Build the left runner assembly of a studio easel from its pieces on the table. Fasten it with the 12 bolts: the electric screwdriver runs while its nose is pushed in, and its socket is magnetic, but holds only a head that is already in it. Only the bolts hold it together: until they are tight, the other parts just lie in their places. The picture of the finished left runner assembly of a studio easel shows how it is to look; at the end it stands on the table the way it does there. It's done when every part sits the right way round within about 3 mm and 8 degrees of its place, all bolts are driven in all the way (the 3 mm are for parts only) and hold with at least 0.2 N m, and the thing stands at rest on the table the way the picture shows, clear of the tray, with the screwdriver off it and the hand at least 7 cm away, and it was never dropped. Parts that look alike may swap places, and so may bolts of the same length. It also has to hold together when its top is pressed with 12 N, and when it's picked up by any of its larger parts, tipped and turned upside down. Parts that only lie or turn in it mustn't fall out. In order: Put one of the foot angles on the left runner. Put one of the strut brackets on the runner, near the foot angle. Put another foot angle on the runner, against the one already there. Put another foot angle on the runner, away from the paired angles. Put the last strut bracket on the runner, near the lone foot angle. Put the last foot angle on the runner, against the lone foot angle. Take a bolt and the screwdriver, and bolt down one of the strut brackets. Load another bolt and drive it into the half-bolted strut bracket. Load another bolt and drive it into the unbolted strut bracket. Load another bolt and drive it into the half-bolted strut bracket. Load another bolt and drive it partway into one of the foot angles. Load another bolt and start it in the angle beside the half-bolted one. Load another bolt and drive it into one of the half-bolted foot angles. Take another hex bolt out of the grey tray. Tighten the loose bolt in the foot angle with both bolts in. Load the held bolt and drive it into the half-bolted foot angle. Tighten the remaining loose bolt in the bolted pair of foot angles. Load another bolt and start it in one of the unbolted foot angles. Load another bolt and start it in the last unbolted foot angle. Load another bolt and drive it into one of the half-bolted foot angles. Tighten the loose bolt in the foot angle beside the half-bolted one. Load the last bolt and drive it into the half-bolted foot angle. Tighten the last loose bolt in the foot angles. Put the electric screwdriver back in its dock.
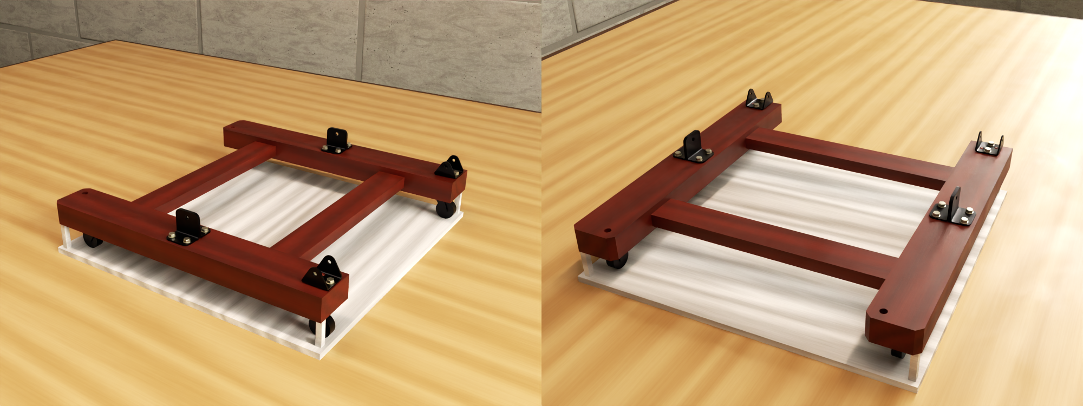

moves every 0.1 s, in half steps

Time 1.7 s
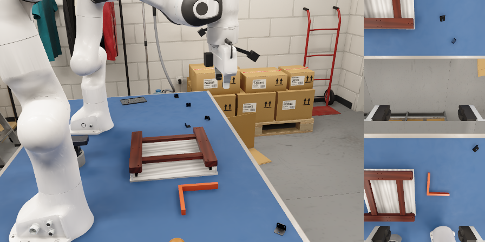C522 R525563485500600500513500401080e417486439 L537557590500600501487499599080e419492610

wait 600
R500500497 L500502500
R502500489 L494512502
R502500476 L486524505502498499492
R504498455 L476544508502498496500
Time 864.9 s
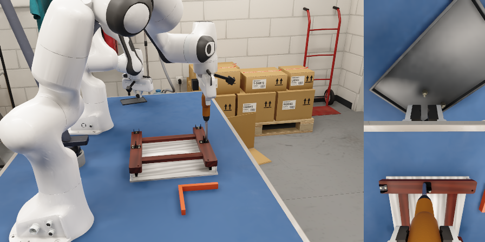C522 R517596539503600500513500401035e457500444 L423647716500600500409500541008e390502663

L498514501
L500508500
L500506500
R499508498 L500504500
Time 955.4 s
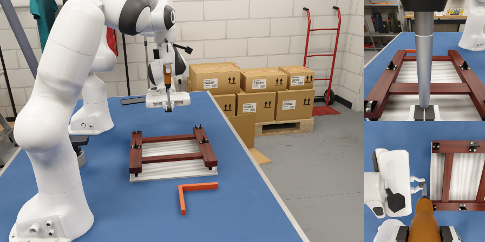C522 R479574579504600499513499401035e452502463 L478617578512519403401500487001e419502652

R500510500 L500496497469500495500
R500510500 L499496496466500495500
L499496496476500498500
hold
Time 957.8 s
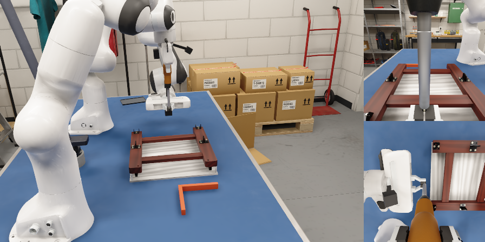C522 R479574579503600500513499401035e452502463 L478616577512500401401500488002e422514665

hold
hold
hold
hold
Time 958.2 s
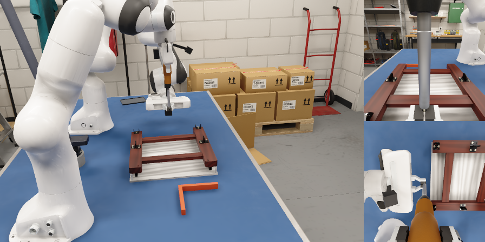C522 R479574579503600500513499401035e452502463 L478616577512500401401500488002e422514665

hold
hold
hold
hold
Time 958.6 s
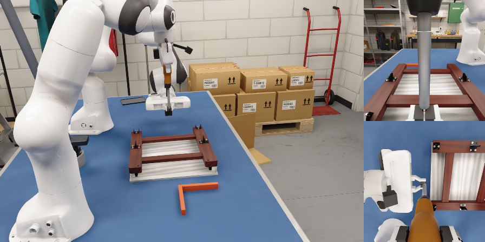C522 R479574579503600500513500401035e452502463 L478616577512500401401500488002e422514665

hold
hold
L500498500499500498515
L500498500500500500510
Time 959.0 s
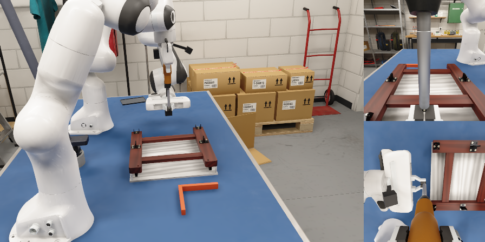C522 R479574579504600500513500401035e452502463 L478617577512500401401500488008e422514665

hold
hold
hold
R498490501
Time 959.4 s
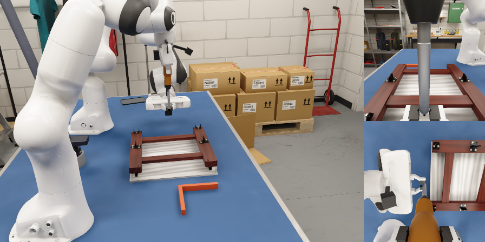C522 R479575578503600500513499401035e452502463 L478616577512500401401500488012e422514665

R502484499 L501502502
R505482496 L503500508
R513484488 L507498517503500500500
R526484471 L523498528511500502500e489482488
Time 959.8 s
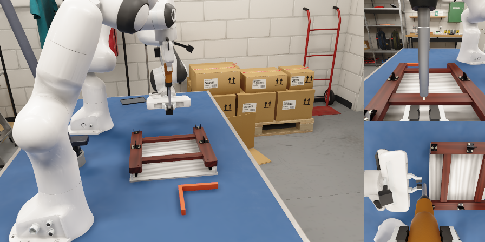C522 R480572576504600500513499401035e451501462 L480616579512502401401500488012e422513664

R540488456 L542498534521500502500
R553500444e496484461 L562496536531500502500
R563510434 L575494534538500504500
R565516430 L585492534542500506500
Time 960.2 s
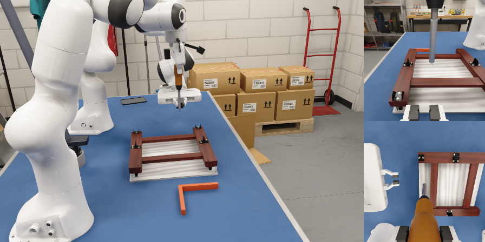C522 R490572566504600500513499401035e450498454 L491615586512522403401500488012e421506656

R562518429 L587490533545500507500
R562520429 L581486542545498504500
R565520430 L569484553545498504500
R563522431e505498469 L554488570546498506500
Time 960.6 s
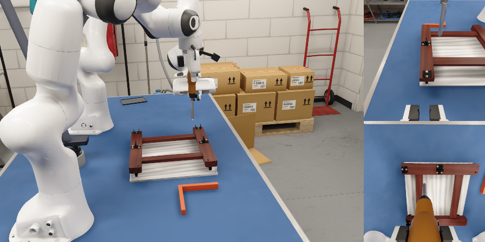C522 R505577549503600500513499401035e448495448 L509612597510556417401500488012e422499643

R560524430 L538488579545500507500
R552528436500500503500 L520486587544500505500
R545528450 L504486589545500504500
R531534465 L491486592546500506500
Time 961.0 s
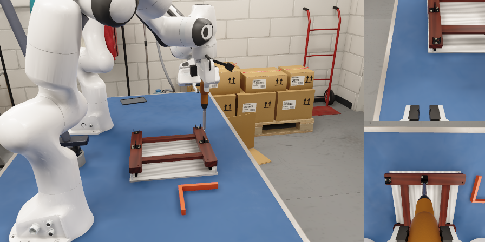C522 R516584536502600500513500401035e450496442 L513609615508579440401500488012e418495634

R516534481 L479488593546500506500
R505532494 L467490594546500506500
R500526500 L457490586545500507500
R498516501 L446488582545500507500
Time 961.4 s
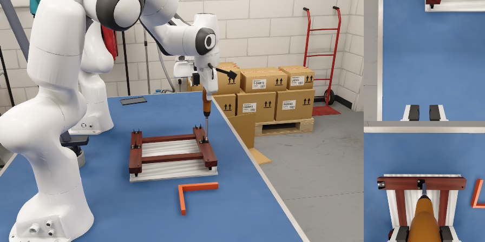C522 R517590535502600500513499401035e453497442 L506607634504595468401500487012e412490625

R500508500 L443486577545500507500
L444488569542500506500
R500500500 L450492560535500507500
L462496543526500505500
